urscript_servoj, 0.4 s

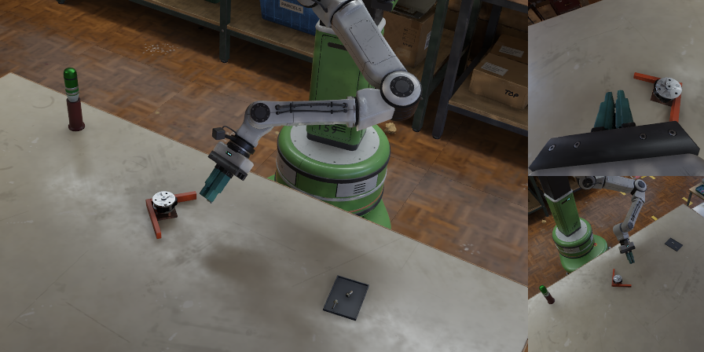R joints -61 68 110 123 -19 -54 119, 795 -88 115, 71 -29 -64, -37 -93 0, 8. Torso joints 451. Base. Camera 2115 514 1349, -73 -26 -63, -37 93 5
servoj([-1.0684, 1.1935, 1.9269, 2.1530, -0.3287, -0.9476, 2.0819])
rq_move(233)
set_torso([0.451])
set_base([0.000, 0.000, 0.0000])

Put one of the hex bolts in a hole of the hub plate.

servoj([-1.2195, 0.9336, 2.0590, 2.1639, 0.2403, -0.6683, 2.0210])
rq_move(254)
